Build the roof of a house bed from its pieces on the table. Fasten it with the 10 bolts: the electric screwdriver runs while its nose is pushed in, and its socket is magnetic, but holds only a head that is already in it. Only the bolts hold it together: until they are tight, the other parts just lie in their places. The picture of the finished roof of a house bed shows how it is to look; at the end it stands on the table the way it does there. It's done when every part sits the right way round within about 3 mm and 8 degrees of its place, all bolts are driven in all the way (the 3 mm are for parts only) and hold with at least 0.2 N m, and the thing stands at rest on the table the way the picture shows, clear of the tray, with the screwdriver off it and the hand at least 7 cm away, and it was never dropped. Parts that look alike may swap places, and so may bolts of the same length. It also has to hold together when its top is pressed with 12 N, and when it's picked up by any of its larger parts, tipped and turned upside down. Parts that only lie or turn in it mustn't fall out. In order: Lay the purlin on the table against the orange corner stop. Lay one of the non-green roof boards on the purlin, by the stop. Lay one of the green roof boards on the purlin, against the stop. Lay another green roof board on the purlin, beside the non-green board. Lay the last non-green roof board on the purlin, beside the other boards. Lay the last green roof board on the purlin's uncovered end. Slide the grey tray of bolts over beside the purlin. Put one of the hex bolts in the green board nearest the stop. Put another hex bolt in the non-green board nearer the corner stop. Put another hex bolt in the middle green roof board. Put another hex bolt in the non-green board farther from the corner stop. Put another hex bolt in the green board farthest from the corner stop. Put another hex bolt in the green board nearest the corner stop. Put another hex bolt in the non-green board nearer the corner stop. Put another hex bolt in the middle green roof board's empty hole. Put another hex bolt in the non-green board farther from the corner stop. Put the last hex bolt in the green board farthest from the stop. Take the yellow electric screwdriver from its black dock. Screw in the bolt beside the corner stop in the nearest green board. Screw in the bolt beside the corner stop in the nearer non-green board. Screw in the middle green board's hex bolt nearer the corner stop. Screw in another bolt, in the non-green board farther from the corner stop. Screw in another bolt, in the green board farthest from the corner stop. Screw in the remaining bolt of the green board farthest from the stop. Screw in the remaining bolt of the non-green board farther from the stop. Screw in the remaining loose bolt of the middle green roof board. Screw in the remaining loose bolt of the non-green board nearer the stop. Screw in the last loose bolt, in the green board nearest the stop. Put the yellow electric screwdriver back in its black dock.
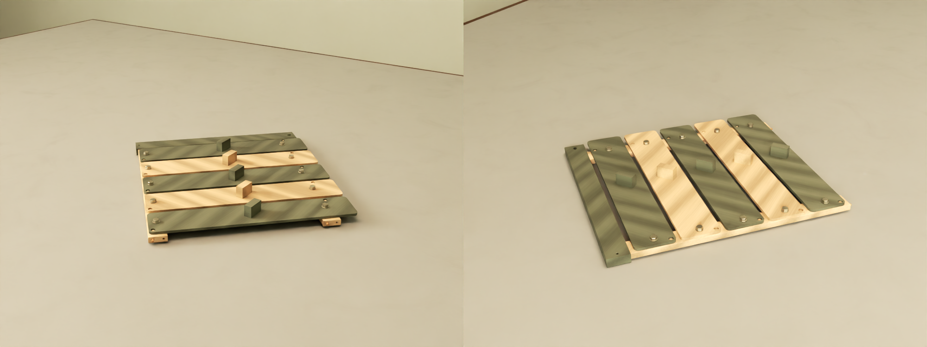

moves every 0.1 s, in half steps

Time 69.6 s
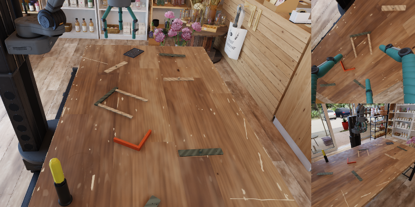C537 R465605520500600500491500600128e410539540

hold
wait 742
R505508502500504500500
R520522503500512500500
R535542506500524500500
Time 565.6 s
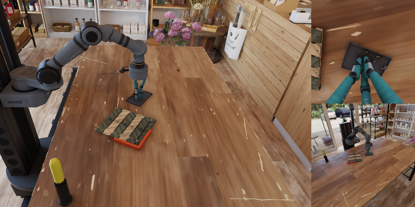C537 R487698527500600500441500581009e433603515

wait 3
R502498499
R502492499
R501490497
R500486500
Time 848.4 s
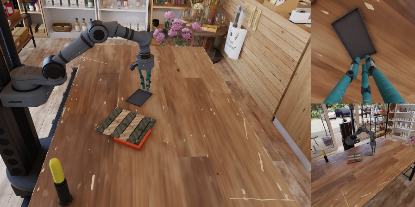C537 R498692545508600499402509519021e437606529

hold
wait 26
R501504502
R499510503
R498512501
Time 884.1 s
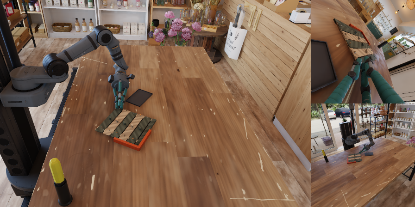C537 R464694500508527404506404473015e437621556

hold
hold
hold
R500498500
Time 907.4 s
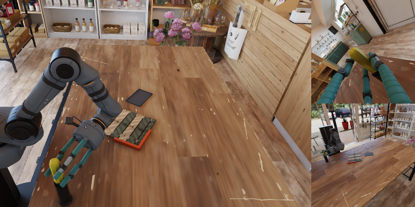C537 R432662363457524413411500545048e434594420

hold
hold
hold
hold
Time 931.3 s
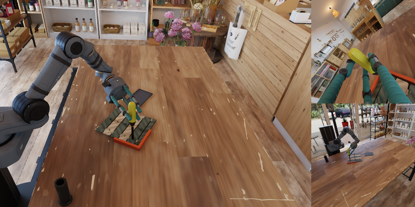C537 R488661442556523421418502442045e422600472

hold
hold
hold
hold
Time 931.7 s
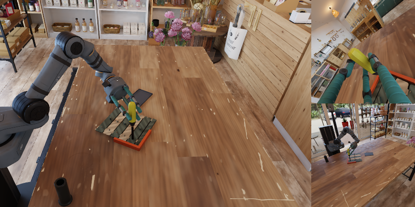C537 R488661442556523421418502442045e422600472

hold
hold
hold
hold
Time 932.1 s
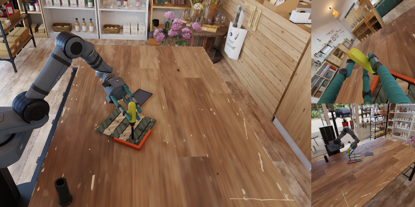C537 R488661442556523421418502442045e422600472

hold
hold
hold
hold
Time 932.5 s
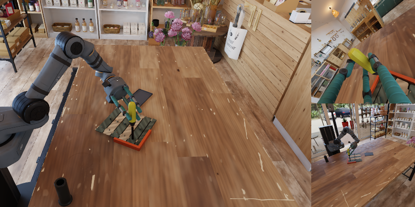C537 R488661442556523421418502442045e422600472

hold
hold
hold
hold
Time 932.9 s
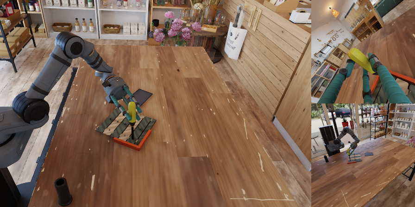C537 R488661442556523421418502442045e422600472

hold
hold
R503516496
R502510495
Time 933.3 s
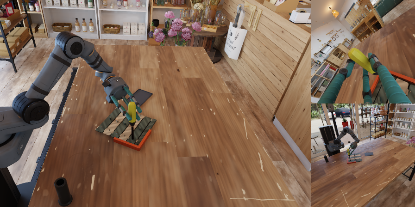C537 R488661442556523421418502442045e422600472

R501504493499500503500
R498498496496500502500
R498496508485502501500
R499502523474502503500
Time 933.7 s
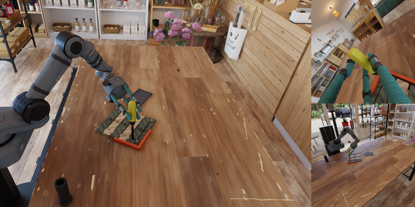C537 R488660443556521420418499443045e422600473

R501508536467500502500
R498510538466500500500
R500512537468500499500
R501516536469498501500
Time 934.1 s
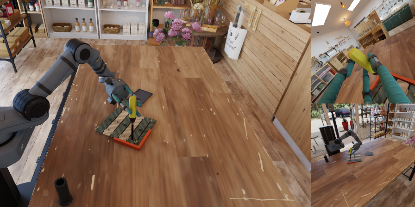C537 R488661452555500417418485445045e425614486

R501512531474498503500
R500508521482500501500
R500500509
R500492500498500501500
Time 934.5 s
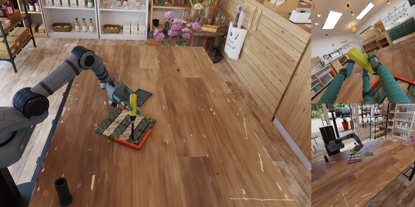C537 R488663457555488418418477448045e426623492

R499490498
hold
hold
hold
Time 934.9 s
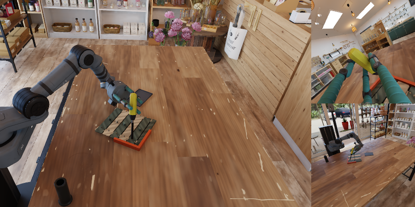C537 R488661457556488418418477448045e426622491

hold
hold
hold
hold
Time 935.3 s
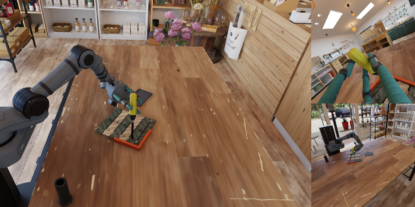C537 R488661457556488418418477448045e426622491

hold
hold
hold
hold
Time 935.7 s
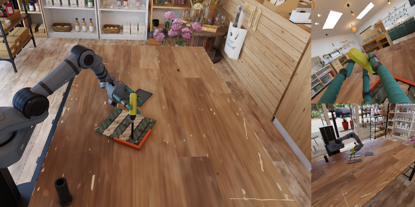C537 R488662457556488418418477448045e426622491

hold
hold
hold
hold
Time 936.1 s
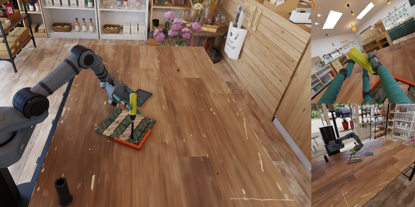C537 R488662457556488418418477448045e426622491

hold
hold
hold
hold
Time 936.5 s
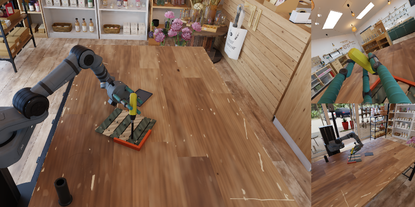C537 R488662457556488418418477448045e426622491

hold
hold
hold
hold
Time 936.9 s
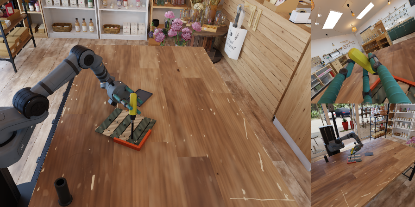C537 R488662457556488418418477448045e426622491

hold
hold
hold
hold
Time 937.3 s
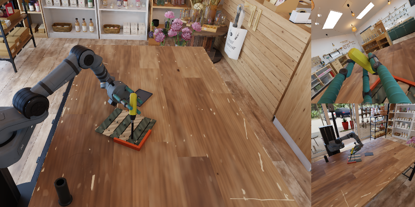C537 R488662457556488418418477448045e426622491

hold
hold
hold
hold
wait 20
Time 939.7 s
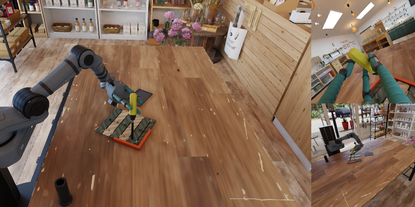C537 R488662457556488418418477448045e426622491

R496494493507500501500
R490486482516500500500
R482480471526500502500
R477478467532500501500
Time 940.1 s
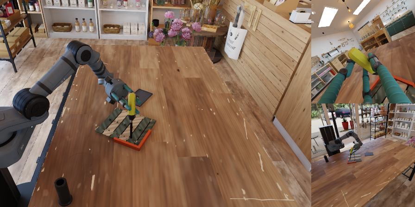C537 R486659453556498417419483445045e423613487

R475482468534500500500
R475490471532502501500
R478496476526502502500
R484498484517502502500
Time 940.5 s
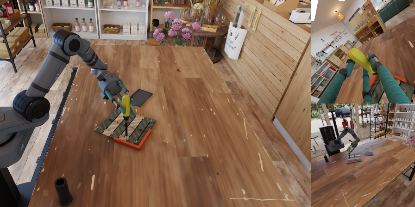C537 R481657447557518420419496442045e417598476

R492500489512502500500
R493500492507502501500
R494500494504502500500
R496500497
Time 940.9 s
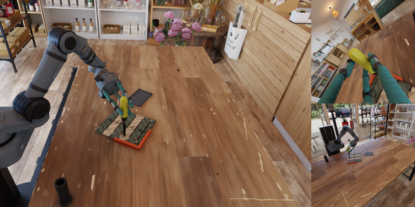C537 R479657445556524420418500443045e415595473

R498500496503500501500
R499500498
R499500498500500500500
hold
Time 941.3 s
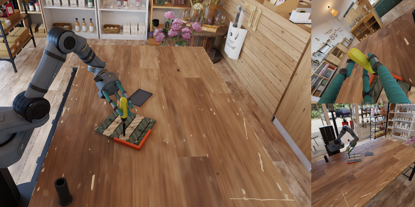C537 R479658444556525421418500443045e415595472

hold
hold
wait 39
R499500498
R499502498
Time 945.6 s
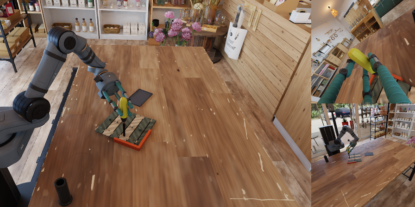C537 R479658444556524421418500443045e415595472

R499504498
R500506500
hold
R500502500
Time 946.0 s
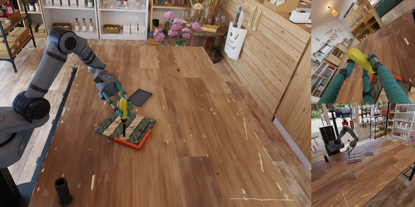C537 R479659444556524421418500443045e415596472

R501502502
R500502504
hold
R500502504
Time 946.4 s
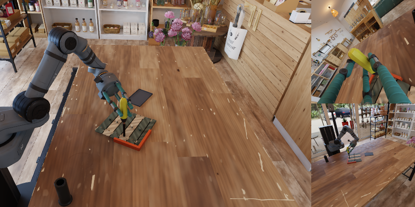C537 R479659445556524421418500443045e415596473

R500500504
R499498503
R500494500
R500492500
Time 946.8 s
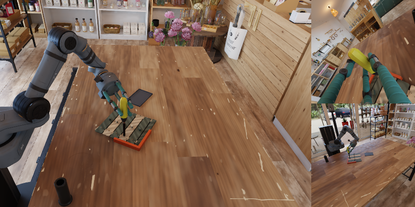C537 R479658445556524421418500443045e415596473

R499494498
hold
R500498500
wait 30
R498500501
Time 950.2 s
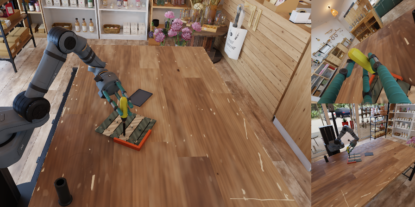C537 R479658445556524421418500443045e415595472

R498502501
R498504501
R500504500
R500504500
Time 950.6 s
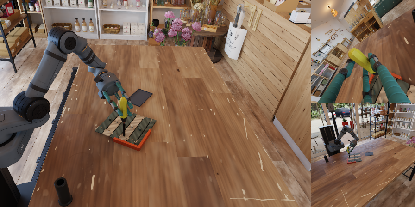C537 R479659445556524421418500442045e415596473

R500504500
hold
R500504500
R500504500
